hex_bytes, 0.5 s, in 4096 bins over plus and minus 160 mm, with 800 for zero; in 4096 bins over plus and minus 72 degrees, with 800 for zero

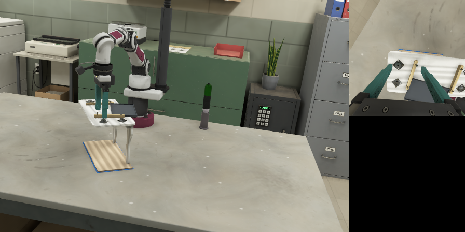R -225 444 1310, -1 100 2, -42 -2 91, 80. Camera 669, 3 32 95, 100 -9 0

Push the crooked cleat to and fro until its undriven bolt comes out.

8017E58B68088007FA000
